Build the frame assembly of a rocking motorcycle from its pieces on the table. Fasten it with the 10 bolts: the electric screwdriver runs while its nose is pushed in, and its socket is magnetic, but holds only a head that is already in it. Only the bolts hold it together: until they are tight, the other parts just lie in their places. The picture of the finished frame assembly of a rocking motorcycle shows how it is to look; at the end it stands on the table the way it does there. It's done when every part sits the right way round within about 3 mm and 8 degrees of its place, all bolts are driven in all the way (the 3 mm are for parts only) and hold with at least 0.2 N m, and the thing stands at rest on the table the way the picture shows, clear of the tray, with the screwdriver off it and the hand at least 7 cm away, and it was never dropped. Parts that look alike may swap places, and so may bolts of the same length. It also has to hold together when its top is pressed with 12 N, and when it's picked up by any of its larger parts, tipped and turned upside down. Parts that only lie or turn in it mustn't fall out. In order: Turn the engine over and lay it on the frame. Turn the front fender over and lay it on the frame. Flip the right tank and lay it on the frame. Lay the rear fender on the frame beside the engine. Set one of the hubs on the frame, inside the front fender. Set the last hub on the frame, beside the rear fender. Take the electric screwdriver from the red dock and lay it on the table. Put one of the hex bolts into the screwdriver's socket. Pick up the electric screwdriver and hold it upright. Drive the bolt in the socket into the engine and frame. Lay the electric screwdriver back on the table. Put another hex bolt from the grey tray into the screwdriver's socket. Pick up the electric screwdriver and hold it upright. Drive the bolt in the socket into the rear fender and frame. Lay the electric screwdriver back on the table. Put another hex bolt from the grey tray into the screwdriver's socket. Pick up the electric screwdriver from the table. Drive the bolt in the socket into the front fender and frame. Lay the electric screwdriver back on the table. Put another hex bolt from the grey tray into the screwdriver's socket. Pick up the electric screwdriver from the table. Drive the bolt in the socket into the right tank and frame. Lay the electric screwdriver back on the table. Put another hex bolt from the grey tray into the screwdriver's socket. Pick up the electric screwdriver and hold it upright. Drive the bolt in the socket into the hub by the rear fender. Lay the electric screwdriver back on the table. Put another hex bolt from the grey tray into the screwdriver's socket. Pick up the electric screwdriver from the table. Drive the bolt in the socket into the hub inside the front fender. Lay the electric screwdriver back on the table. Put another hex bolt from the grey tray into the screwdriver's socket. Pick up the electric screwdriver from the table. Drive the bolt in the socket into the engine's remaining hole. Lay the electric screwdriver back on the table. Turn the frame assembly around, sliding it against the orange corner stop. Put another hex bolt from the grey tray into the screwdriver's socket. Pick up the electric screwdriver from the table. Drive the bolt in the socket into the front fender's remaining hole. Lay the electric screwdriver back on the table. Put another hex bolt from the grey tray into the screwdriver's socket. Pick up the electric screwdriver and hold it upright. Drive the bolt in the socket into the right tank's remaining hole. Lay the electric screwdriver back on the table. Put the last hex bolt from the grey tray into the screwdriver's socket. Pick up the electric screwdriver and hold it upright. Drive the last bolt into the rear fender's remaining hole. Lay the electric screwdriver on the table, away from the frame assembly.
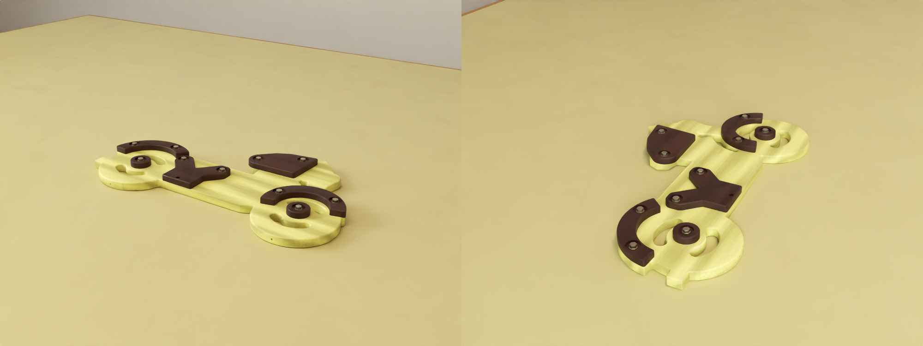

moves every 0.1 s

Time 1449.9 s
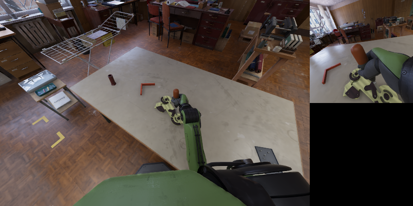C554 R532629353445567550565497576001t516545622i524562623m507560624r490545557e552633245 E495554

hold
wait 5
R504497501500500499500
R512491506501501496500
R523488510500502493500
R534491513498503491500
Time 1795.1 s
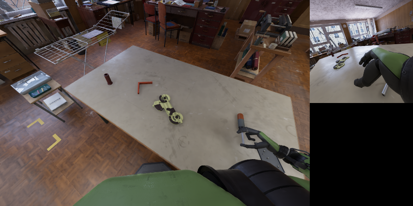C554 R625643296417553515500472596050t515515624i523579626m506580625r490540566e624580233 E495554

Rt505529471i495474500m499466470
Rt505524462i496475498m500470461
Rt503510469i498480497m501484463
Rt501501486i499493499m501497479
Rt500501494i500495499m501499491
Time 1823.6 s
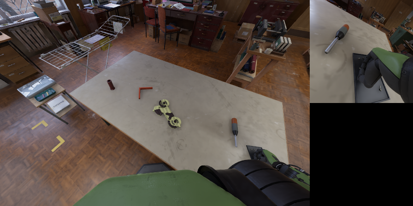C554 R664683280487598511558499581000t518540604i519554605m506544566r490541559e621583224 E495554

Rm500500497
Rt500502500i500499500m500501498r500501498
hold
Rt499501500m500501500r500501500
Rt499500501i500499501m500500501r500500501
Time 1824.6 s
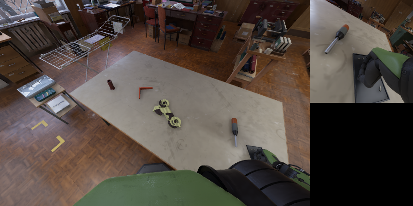C554 R664683280487598511558499581000t518540604i519554606m506544565r490542558e621583224 E495554

Rr500501498
hold
hold
Rm500501499
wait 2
R499499500499499500500t500503499
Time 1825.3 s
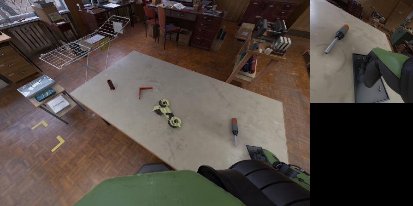C554 R664683280487598511558499581000t518541605i519554606m506545563r490543556e621583224 E495554

R499495500498499501500i500497499
R499491500498499503500t500502499
R499487500500497506500
R500485500502495507500t501503499
R500484500503494508500
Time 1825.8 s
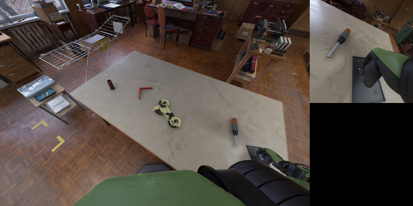C554 R663677280478597510553503585000t518540605i519554607m506545563r490543556e623578226 E495554

R500484500504494508500m500499501
R500485499504494507500
R500487500503495505500
Rr500499501
hold
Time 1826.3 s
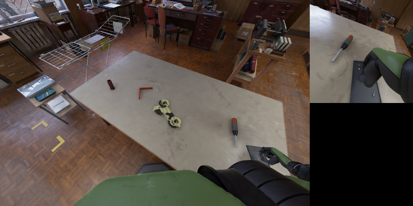C554 R663672280469594512546504589000t518541605i519554607m506544563r490542557e624576228 E495554

hold
Rm500500501
hold
hold
hold
Rt500502499
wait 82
R498500502
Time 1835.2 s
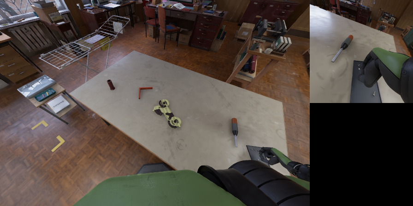C554 R663672280469594512546504589000t518541605i519554607m506544564r490542557e624576228 E495554

R493501510501499499500
R487503520501498498500
R481502529501496497500
R476501535502495496500
R473500538502496496500
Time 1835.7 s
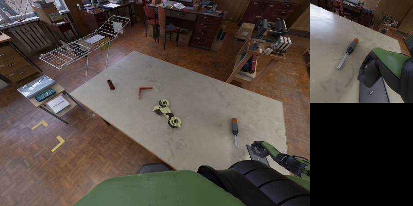C554 R655673291472595513542500591000t518541605i519554607m506544564r490542557e625575230 E495554

R471499538502497495500
R470499538502499494500
R470499536503501493500
R472499532502504493500
R473498528502506493500
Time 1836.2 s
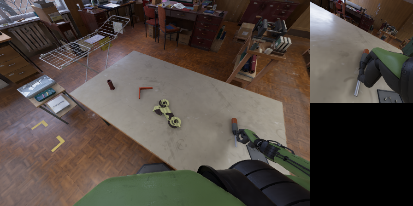C554 R640673309483597516542492591000t518540605i519553607m506544564r490542557e625576232 E495554

R474498526503509495500
R473499525504512497500
R472501525504514499500
R470501525504515500500
R467501526504515503500
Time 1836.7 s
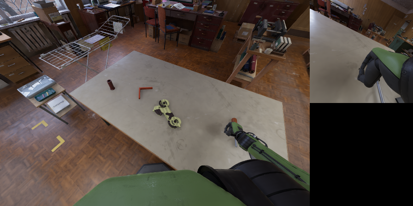C554 R626672323492596525560484579000t518540605i519553607m506544564r490542557e618591230 E495554

R465500527503516505500
R464500527502515506500
R464499525500514506500
R468498520499511506500
R475497515499508505500
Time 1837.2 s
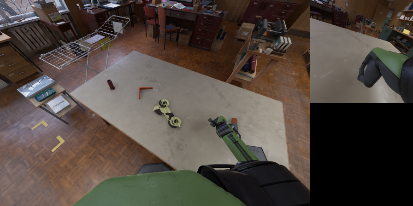C554 R608672336490595530579490560000t518541605i519553607m506544564r490542557e602611235 E495554

R487499507
hold
hold
Rt501502499
hold
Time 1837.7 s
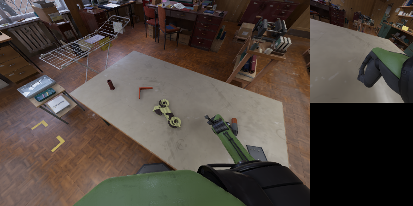C554 R605672337488595529581492558000t518541605i519553607m506544564r490542557e599614237 E495554

hold
B500500499
R502500498500501500500 B500500493
R507500494500502500500 B500500482
R514499487500503500500 B500500468
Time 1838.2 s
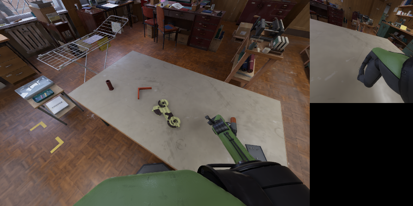C554 R606672336489595529582492557000t519540605i519553607m506544564r490542557e600613236 E495554

R520499481500505500500 B500500456
R522500479500506500500 B500500446
R520500480500505500500 B500500438
R517499482500504500500 B500500430
R514499484500504500500 B500500424
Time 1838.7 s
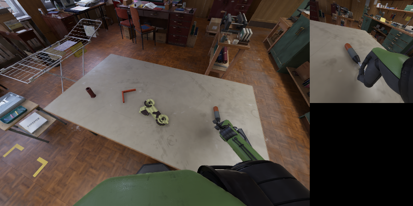C554 R616672327491595530586492550000t519540605i519553607m506544564r490542557e609603231 E495554

R512500487500504500500 B500500421
R509500491500503500500 B500500419
R505499495 B500500420
B500500422
R498499502 B500500427
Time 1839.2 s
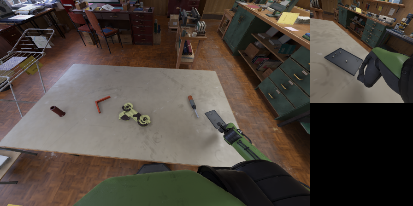C554 R620672323492595530588493546000t519540605i519553607m506544564r490542557e612599229 E495554

R494500506500499499500 B500500435
R491500510500497499500 B500500443
R488500513500496500500 B500500453
R485500517501496500500 B500500463
R482500519500496500500 B500500476
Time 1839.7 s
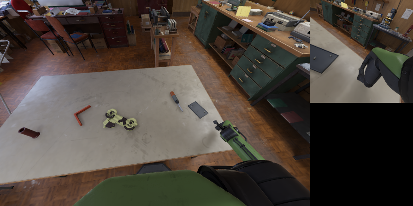C554 R616672327491595530586492550000t519540605i519553607m506544564r490542557e608605230 E495554

R479500521500495499500 B500500489
R478499521500494500500
R481500518500495500500t500503499
R487500511500497500500
R493500506
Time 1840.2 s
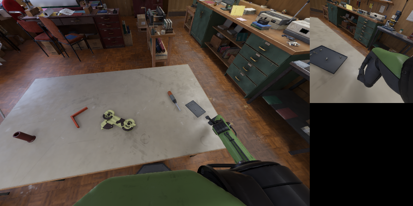C554 R605672337489595529582492557000t519541606i519553607m506544564r490542557e600613236 E495554

hold
hold
hold
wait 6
R499500501
R494501505499503502500
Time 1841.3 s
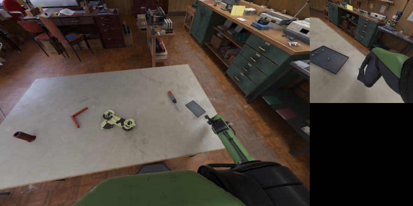C554 R604672338488595529582492557000t519541606i519553607m506544564r490542557e599614237 E495554

R487502510497506504500
R476502516496509506500
R466502519495510508500
R460500521494508510500
R456498520494507510500
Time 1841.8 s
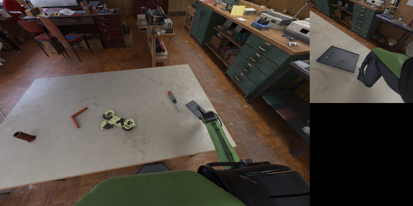C554 R589672346479595524589508544000t519541606i519553607m506544564r490542557e585623248 E495554

R455497519494505510500
R454498518493504511500
R454503518492503511500
R455509517492503511500
R461515514492502509500
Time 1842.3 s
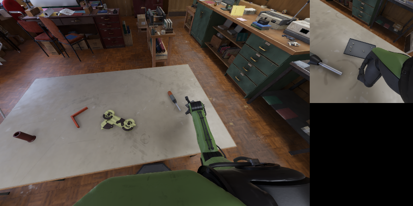C554 R565674355463592513588531535000t519541606i519553607m506544564r490542557e567627264 E495554

R469518512493502508500
R479515511495501505500
R487509510497501503500
R494504507
hold
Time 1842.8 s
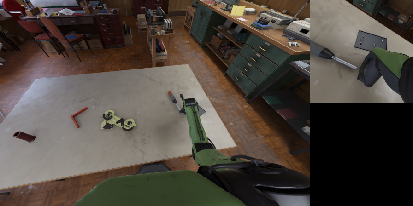C554 R557680360456590507586539531000t519541606i519553607m506544564r490542557e559626273 E495554

hold
hold
hold
hold
hold
hold
R500500500500500500500
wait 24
Rt499503498
hold
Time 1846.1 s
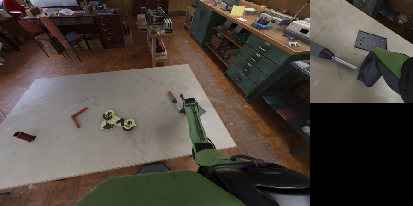C554 R557680360456590508586539531000t518541606i519553607m506544564r490542557e559626273 E495554

hold
hold
hold
Rt501503498
hold
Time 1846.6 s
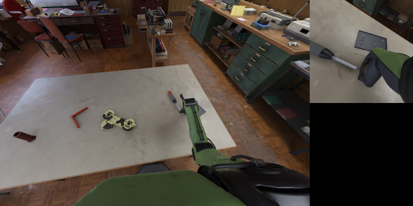C554 R557680360456590508586539531000t517541605i519553607m506544564r490542557e559626273 E495554

hold
hold
hold
Ri500498500
Rt500502499
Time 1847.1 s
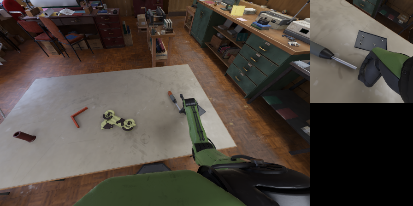C554 R557680360456590508586539531000t518542605i519552606m506544564r490542557e559626273 E495554

Ri500498500
hold
hold
Ri500498499
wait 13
R503498499501500499500
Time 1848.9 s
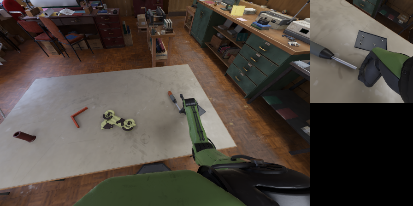C554 R557680360456590508586539531000t518541605i519552607m507544564r490542557e559626273 E495554

R510494496501501498500
R518490492502503497500
R526486489502504495500
R530484486503504494500
R533484485503504493500
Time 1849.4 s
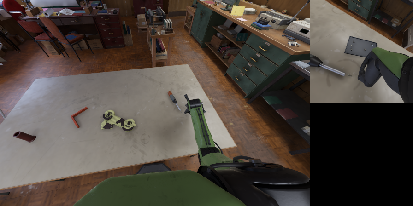C554 R567674356463592513590532529000t518541605i519552607m507544564r490542557e566626268 E495554

R532487484503505493500
R527491485502505495500
R520495488502503496500
R511498494
hold
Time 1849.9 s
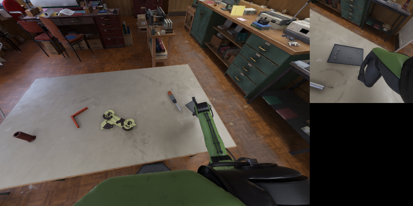C554 R580670349472594519594523524000t518541605i519552607m507544564r490542557e575625260 E495554

hold
hold
hold
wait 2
R498500501 B500500507
R492499505500498501500 B500500522
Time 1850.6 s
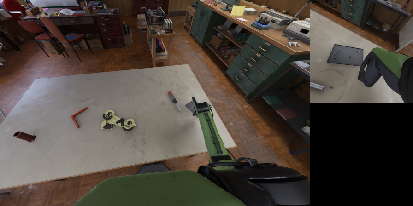C554 R580670349472594519594523524000t518541605i519552607m507544564r490542557e575625260 E495554

R482498511500495502500 B500500541
R474498516500493503500 B500500555
R474499515499492503500 B500500560
R482499510500494502500 B500500557
R495500502500499501500 B500500545
